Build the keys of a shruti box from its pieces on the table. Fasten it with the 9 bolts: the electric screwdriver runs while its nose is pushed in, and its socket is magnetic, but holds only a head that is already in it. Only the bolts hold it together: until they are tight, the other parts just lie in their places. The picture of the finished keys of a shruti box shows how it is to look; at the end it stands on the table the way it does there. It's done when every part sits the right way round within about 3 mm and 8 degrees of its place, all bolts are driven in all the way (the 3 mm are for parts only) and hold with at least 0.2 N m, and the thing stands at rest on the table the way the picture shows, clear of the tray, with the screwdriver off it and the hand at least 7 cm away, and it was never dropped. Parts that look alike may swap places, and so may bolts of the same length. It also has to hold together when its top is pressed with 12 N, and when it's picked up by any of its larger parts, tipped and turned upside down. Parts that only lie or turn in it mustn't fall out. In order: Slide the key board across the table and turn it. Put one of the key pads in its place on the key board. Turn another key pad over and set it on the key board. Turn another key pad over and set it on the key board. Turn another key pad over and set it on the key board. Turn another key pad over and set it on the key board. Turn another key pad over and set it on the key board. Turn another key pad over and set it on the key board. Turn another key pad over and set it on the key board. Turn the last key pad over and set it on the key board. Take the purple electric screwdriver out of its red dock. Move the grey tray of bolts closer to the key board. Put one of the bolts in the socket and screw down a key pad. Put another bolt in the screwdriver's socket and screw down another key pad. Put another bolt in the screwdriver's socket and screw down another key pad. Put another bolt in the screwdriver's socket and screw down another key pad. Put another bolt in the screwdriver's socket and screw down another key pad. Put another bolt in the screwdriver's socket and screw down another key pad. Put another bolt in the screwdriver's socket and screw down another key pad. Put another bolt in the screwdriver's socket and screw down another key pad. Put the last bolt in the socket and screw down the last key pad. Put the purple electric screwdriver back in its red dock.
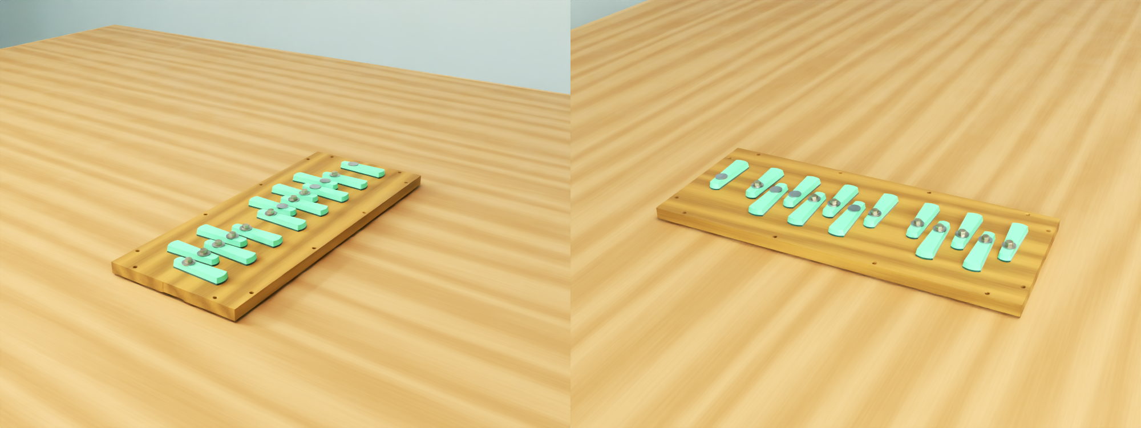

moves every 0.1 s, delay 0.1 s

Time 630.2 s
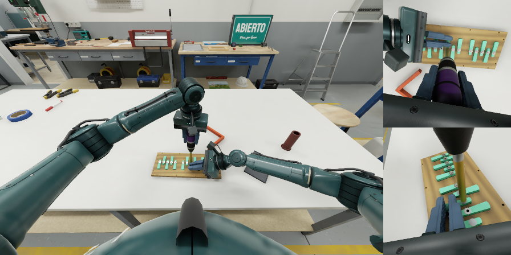C542 R501638331415551515518500598007e606587281 L503603337500600503402499518033e437570307 E500542

hold
hold
hold
L500505500
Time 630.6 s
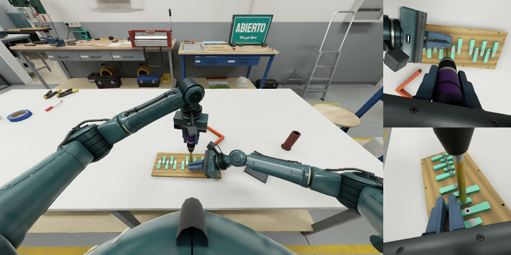C542 R501638331415551515518500598007e606587281 L503603337500600503402499518033e437570307 E500542

hold
hold
hold
hold
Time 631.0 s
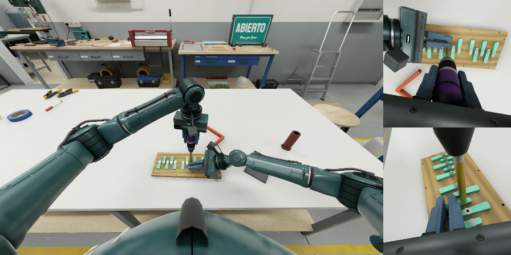C542 R501638331415551515518500598007e606587281 L503603337500600503402499518033e437571307 E500542

L500505500
hold
hold
hold
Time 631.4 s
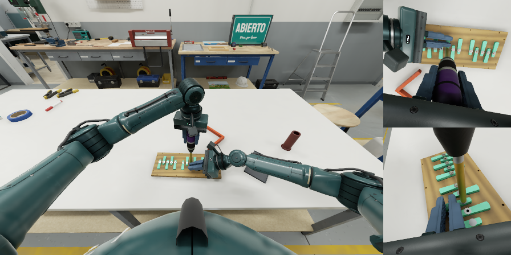C542 R501638331415551515518500598007e606587281 L503603337500600503402499518033e437571307 E500542

hold
hold
L500505500
hold
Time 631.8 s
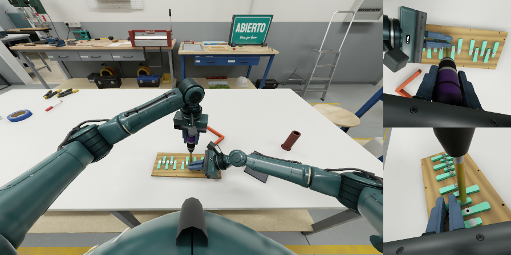C542 R501638331415551515518500598007e606587281 L503604337500600503402499518033e437571307 E500542

hold
hold
hold
L500505500
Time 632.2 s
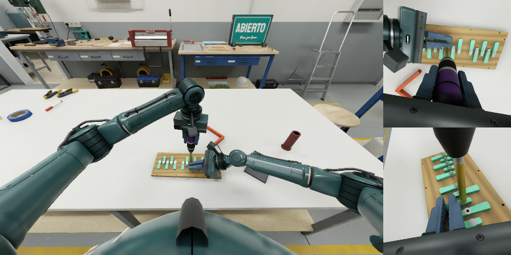C542 R501638331415551515518500598007e606587281 L503604337500600503402499518033e437571307 E500542

hold
hold
hold
L500505500
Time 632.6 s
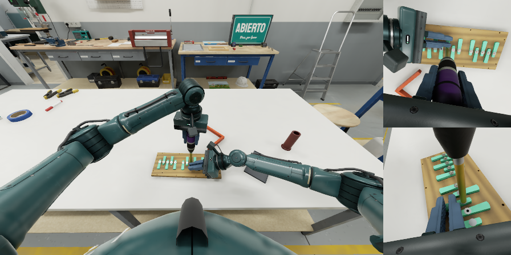C542 R501638331415551515518500598007e606587281 L503604337500600503402499518033e437571307 E500542

hold
hold
L500505500
hold
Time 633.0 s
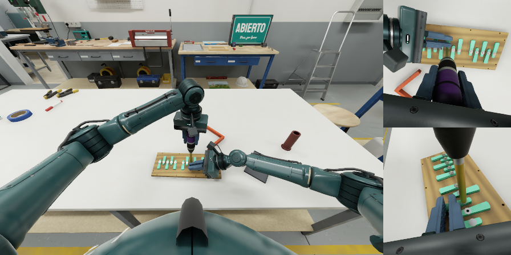C542 R501638331415551515518500598007e606587281 L503604337500600503402499518033e437571307 E500542

hold
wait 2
Le519537486
hold
hold
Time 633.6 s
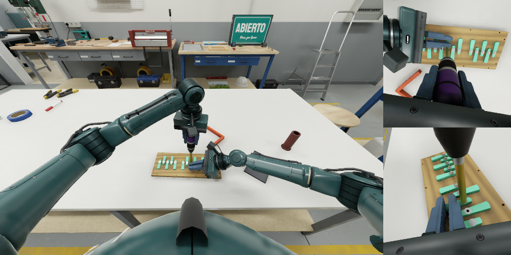C542 R501638331415551515518500598007e606587281 L503604337499600503402499518032e442579304 E500542

hold
hold
hold
hold
hold
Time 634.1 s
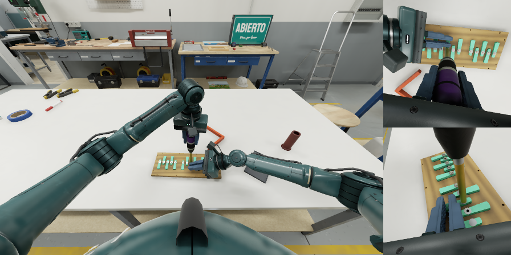C542 R501638331415551515518500598007e606587281 L503604337500600503402499518033e442580304 E500542

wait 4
R501503500 L499504500
L499502500e496497501
L499500500
L499498500e496493503
L499494500
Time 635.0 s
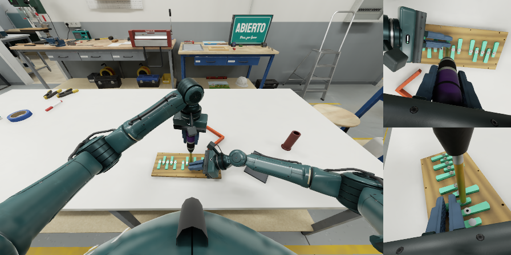C542 R501638331415551515518500598007e606587281 L503603337500600503402500518033e441577304 E500542

L500490500e497488505
R501504499 L501482499e498480508
R501503499 L502477500e498476509
R501499499 L504473501e499471509
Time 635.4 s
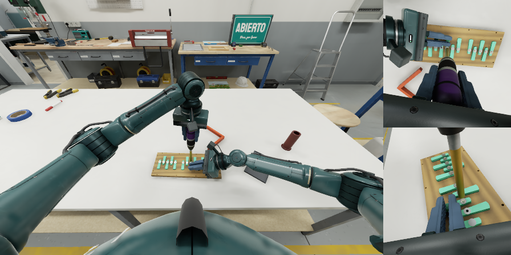C542 R501638331415551515518500598007e606587281 L503596337500600502402499518033e440570307 E500542

R501494499500499499503 L507470501e501467509
R505487501502498497500 L509470500e503467508
R511485501505496494500 L508473499e504471506
R521488503511491490500 L506479499e503478503
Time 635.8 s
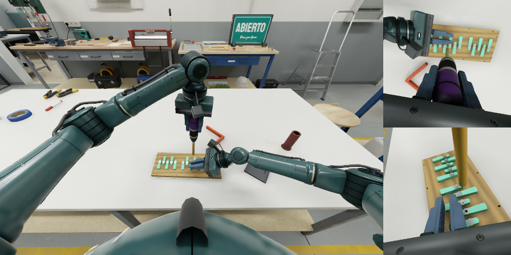C542 R504633331417554514514495599010e608582283 L507584337500600502402499518033e441556311 E500542

R531494504515486485500 L504486499
R537499505517483481500 L502494500e500492501
R540502505518480480500
R542502506518478480500
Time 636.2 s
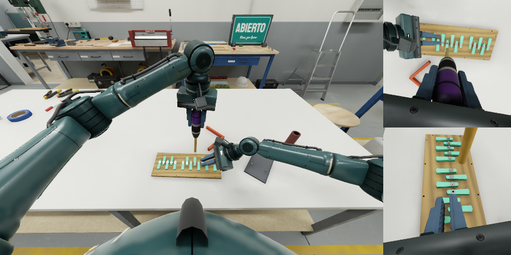C542 R520632333431571511485470594010e614573282 L508580337500600502402500518033e441552311 E500542

R542501506516477480500
R543501506514476480500e507480501
R545501506513475480500 L500499500
R545501505512473481500
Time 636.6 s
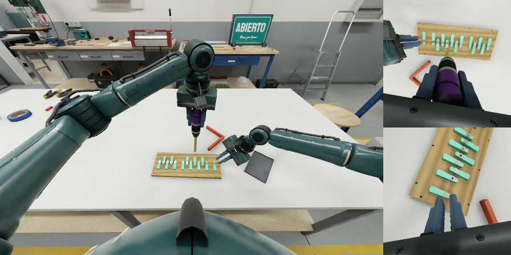C542 R541633336455589508437462568010e618565282 L508581337500600502402500518033e441552311 E500542

R542501503509473481500
R542500504507472481500
R541500505506471482500
R542500505504471482500
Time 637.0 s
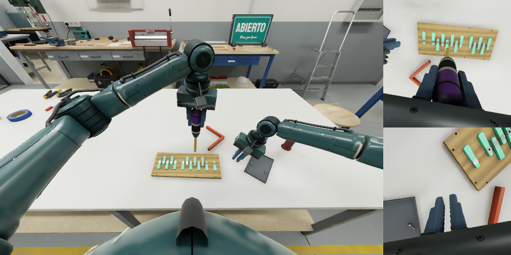C542 R558633338475597504409476535010e620560282 L508581337500600502402500518033e441552311 E500542

R543500505502471482500e499488504
R536503504501475485500
R528507503500480488500
R517509501499488493500
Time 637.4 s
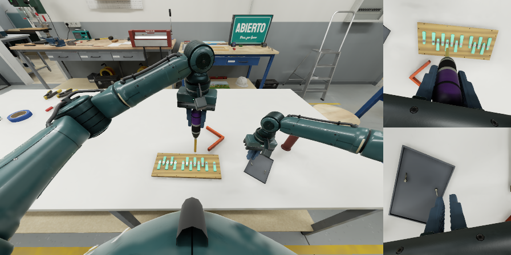C542 R574635339498600500400498497010e619558283 L508581337500600502402500518033e441552311 E500542

R506508501500495497500
R501506500
hold
hold
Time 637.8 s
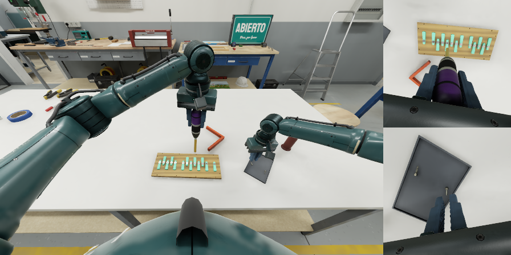C542 R576637340500600500400500493010e619558283 L508581337500600502402500518033e441552311 E500542

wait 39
R500500500500499500503
R500502498500498500500
R500504496500497500500
R501507493500495500500
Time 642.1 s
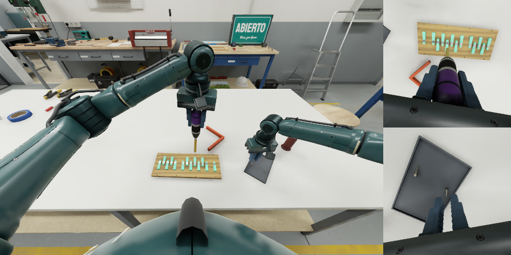C542 R576639339500600500401500489013e619559283 L508581337500600502402500518033e441552311 E500542

R501509491500494500500
R501509491500495500500
R500508494500496500500
R500508497
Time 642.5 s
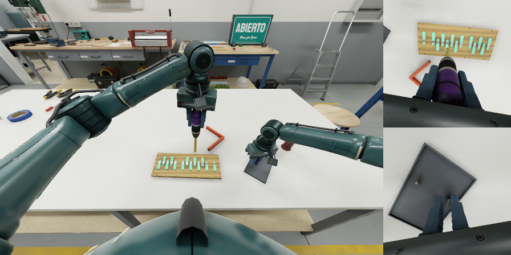C542 R576642335500600500402500483013e620560281 L508581337500600502402500518033e441552311 E500542

R500507499500499500500
R500504500
R500502500
hold
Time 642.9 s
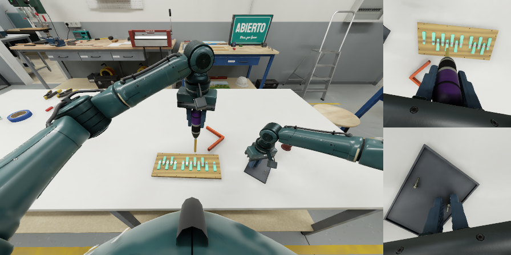C542 R576644335500600500402500482013e620561281 L508581337500600502402500518033e441552311 E500542

hold
R499500500500500500497
hold
R500500500500500500497
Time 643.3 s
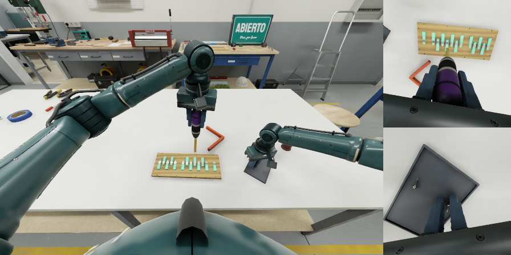C542 R576644335500600500402500482010e620561281 L508581337500600502402500518033e441552311 E500542

hold
R500500500500500500497
hold
R501499500
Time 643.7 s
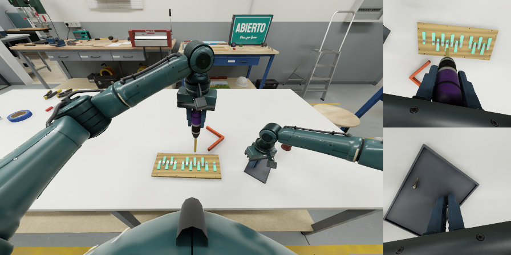C542 R576644335500600500402500482006e620561281 L508581337500600502402500518033e441552311 E500542

R504498498500500500507
R506497496
R506499495
R504502496
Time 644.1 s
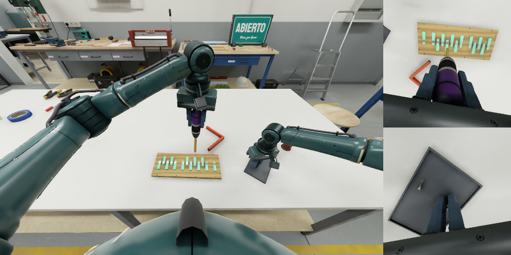C542 R578644334500600500402500482006e621560280 L508581337500600502402500518033e441552311 E500542

R502502498
R501500499500500500514
R501500500500500500504
hold
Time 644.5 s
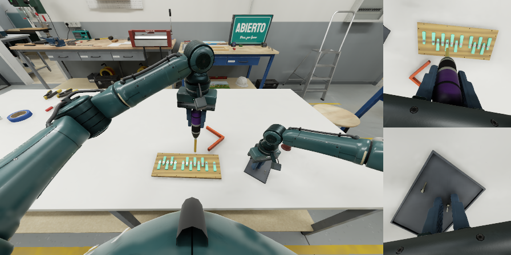C542 R579644333500600500402500482020e622560279 L508581337500600502402500518033e441552311 E500542

R500500500500500500497
hold
hold
R500500500500500500497
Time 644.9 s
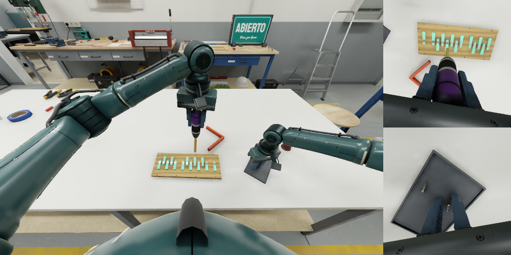C542 R579644333500600500402500481017e622560279 L508581337500600502402500518033e441552311 E500542

hold
R500500500500500500497
R500500500500500500497
hold
